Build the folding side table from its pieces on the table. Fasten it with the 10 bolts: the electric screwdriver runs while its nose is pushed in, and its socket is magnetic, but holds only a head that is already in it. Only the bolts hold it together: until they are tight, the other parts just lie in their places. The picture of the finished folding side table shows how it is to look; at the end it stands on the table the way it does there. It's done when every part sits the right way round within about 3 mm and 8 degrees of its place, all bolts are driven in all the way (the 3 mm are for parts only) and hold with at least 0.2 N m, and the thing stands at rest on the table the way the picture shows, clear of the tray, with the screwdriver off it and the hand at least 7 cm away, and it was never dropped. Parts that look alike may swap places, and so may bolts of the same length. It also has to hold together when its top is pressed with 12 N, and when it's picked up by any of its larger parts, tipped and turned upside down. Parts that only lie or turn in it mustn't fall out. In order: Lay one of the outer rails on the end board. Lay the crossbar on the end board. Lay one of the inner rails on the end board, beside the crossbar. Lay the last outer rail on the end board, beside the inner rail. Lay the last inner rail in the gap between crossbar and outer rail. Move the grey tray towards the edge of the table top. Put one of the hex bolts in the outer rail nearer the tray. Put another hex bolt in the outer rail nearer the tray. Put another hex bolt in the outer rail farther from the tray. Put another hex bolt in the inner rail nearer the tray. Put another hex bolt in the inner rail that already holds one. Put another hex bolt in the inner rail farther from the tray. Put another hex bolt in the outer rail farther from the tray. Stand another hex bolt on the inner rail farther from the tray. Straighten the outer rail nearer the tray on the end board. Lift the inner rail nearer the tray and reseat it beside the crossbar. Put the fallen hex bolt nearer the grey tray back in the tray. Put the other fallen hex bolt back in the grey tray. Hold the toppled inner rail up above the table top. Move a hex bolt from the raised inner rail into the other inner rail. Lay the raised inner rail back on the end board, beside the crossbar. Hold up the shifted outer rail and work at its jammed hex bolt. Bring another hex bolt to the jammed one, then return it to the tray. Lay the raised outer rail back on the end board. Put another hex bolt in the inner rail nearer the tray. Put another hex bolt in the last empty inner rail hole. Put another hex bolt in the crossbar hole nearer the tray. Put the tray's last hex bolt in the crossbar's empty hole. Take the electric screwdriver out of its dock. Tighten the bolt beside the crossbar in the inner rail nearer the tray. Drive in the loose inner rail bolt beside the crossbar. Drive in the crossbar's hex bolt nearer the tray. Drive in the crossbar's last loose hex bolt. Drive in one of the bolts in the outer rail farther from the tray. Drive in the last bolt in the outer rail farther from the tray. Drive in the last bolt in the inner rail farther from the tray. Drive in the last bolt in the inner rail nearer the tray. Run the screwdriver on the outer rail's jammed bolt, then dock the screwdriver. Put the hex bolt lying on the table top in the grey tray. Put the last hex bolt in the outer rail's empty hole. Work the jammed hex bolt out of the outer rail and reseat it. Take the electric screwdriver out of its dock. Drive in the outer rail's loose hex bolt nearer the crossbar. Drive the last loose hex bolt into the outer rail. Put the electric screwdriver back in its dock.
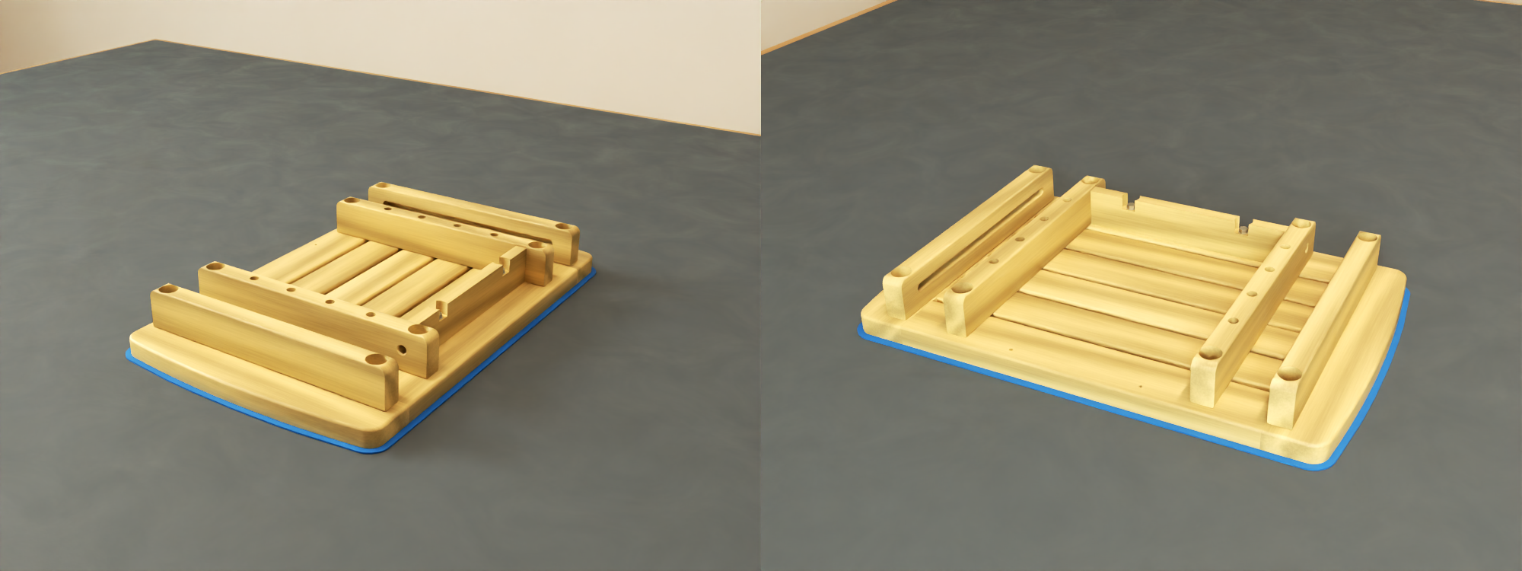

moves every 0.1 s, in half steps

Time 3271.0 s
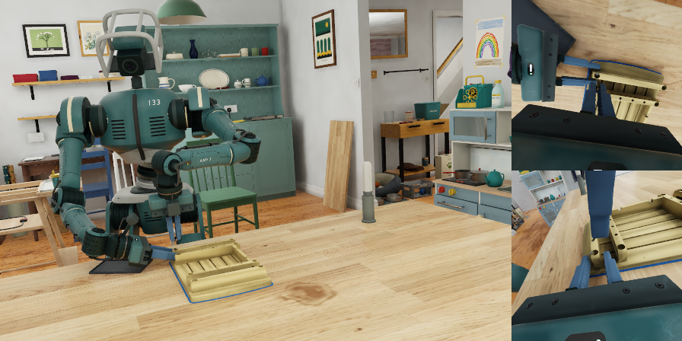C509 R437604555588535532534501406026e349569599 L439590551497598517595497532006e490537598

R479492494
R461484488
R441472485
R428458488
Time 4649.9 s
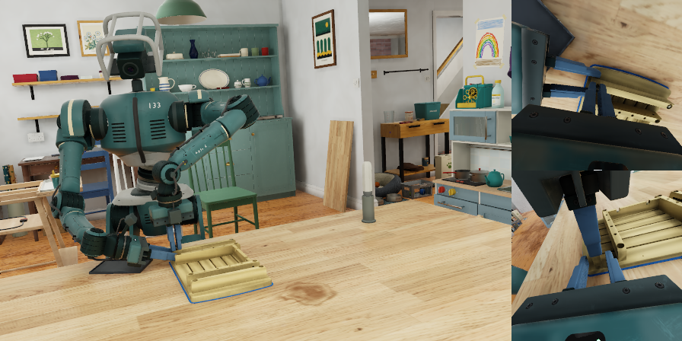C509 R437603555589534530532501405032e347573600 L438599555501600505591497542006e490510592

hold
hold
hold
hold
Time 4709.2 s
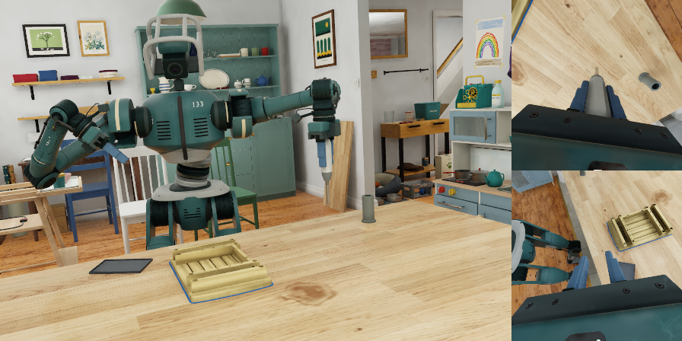C509 R402539583570571508519493402032e321548617 L547552582500600500563500577030e563501655

L396498484500534500500
L395500483500536500500e478480453
L393500482499536502500
L393502482499536502500
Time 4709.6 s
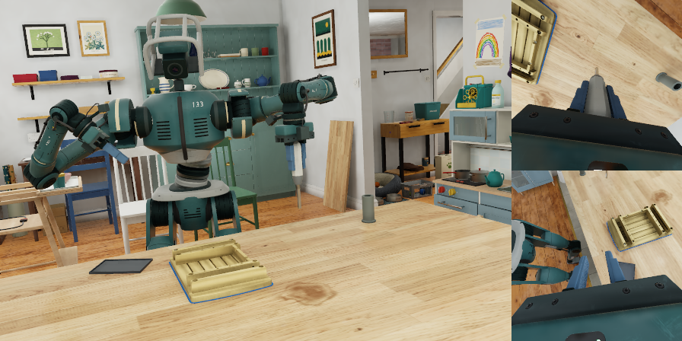C509 R402539583570571508519493402032e321548617 L524553578501600500581500558030e558498645

L395504483500536500500e463482439
L395506483500536500500
L394512485500536500500
L396518484499534502500
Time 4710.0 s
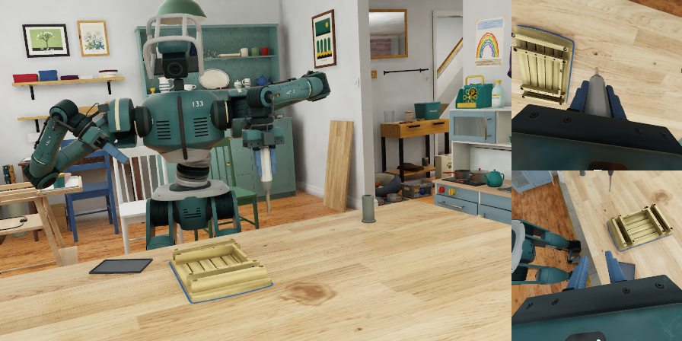C509 R402539583570571508519492402032e321547617 L502555574501600500594499534030e550495631

L399522481499532502500e444496438
L406526481500526500500
L416534484500520500500
L434540488500512500500
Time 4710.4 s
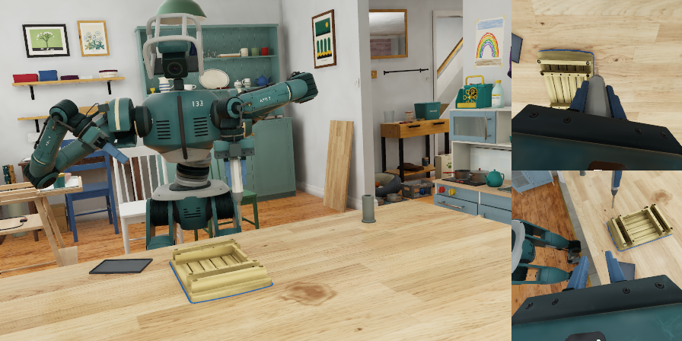C509 R402539583570571508519492402032e321547618 L481561570501600500599499515030e537496618

L462536494
L484526498
L497512500499500502500
L500502500
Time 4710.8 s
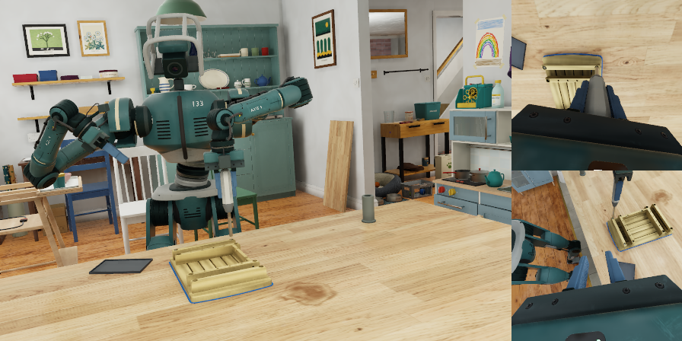C509 R402539583570571508519493402032e321547618 L476567569500600499599500513030e534499614

hold
hold
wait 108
L500500500
L499504502
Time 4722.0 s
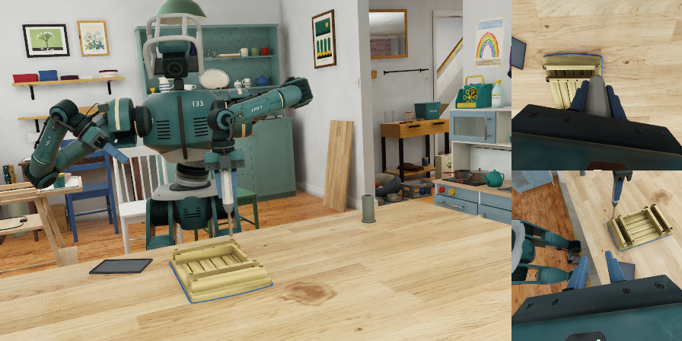C509 R402539583570571508519493402032e321547618 L476567569500600499599500513030e534499614

L500510503
L500512503
L500512500
L500512500
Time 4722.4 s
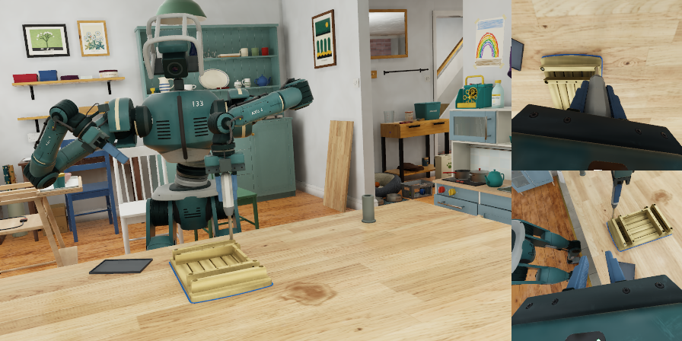C509 R402539583570571508519492402032e321547618 L476570569500600499599500513030e534500614

L500514500
L502514501500500500500
hold
L502510501
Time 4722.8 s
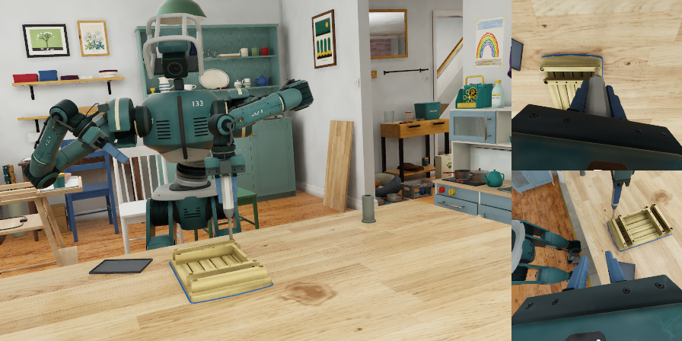C509 R402539583570571508519492402032e321547618 L476571569500600499599500513030e534501614

L500510500
hold
L500510500
L502512501
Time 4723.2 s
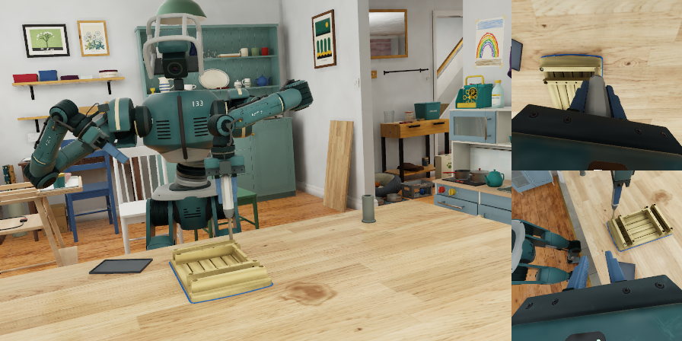C509 R402539583570571508519492402032e321547618 L476571569500600499599500513030e534501614

hold
hold
L500512500
hold
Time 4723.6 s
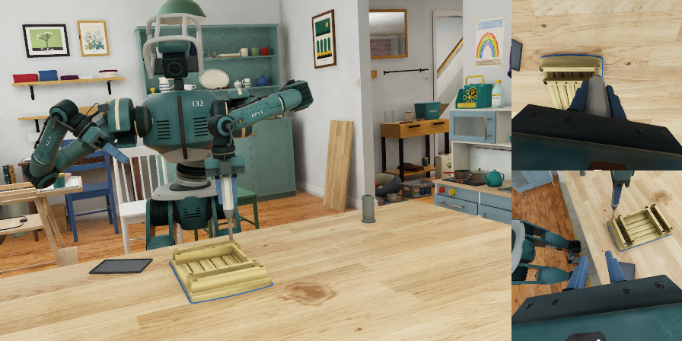C509 R402539583570571508519492402032e321547618 L476572569500600499599500513030e534501614

hold
L502512501
hold
L502514501
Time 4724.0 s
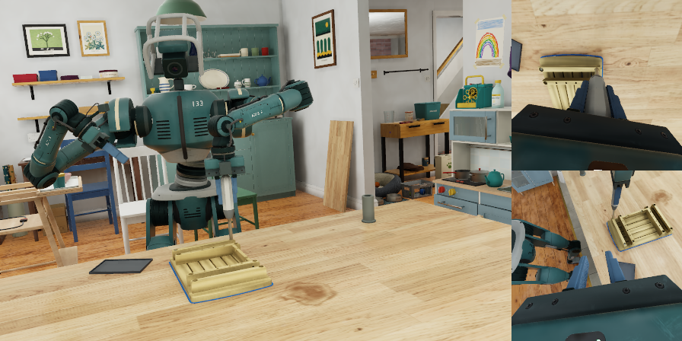C509 R402538583570571508519492402032e321547618 L476572569500600499599500513030e534501614

hold
hold
hold
hold
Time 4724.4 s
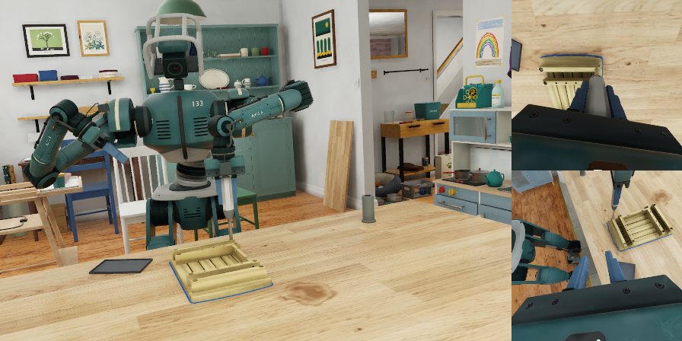C509 R402538583570571508519492402032e321547618 L476572569500600499599500513030e534501614

hold
hold
hold
L500512500
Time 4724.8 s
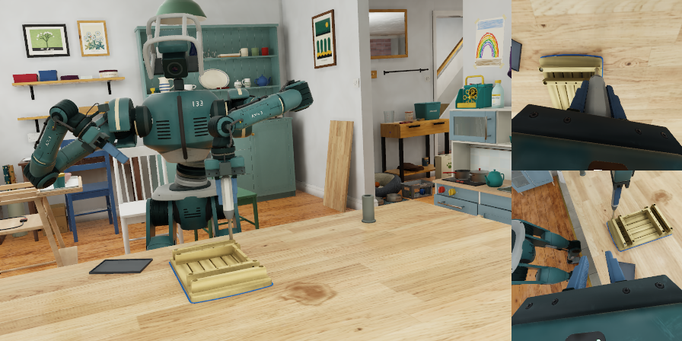C509 R402538583570571508519492402032e321547618 L476572569500600499599500513030e534501614

L500514500
hold
hold
L502512501
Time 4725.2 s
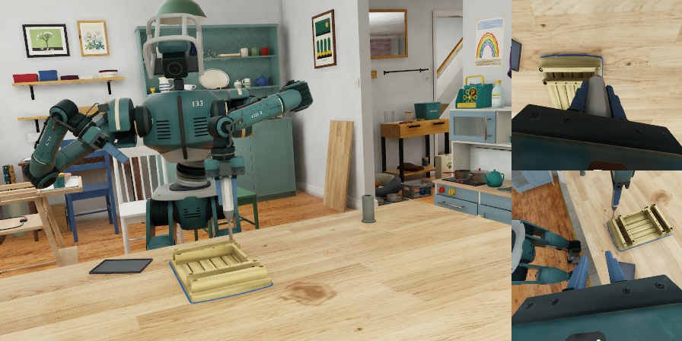C509 R402538583570571508519492402032e321547618 L476572569500600499599500513030e534501614

hold
L502512501
hold
L500514500
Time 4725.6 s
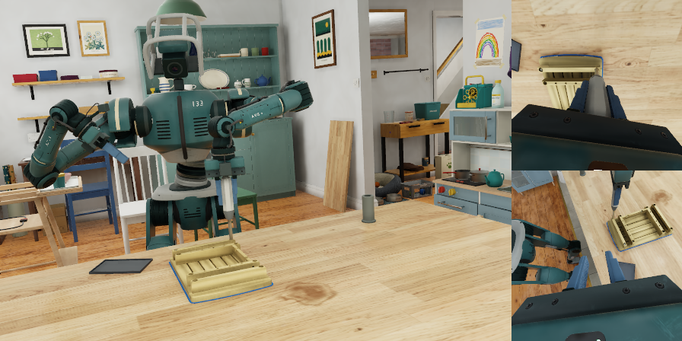C509 R402538583570571508519492402032e321547618 L476572569500600499599500513030e534502614

hold
hold
L502512501
hold
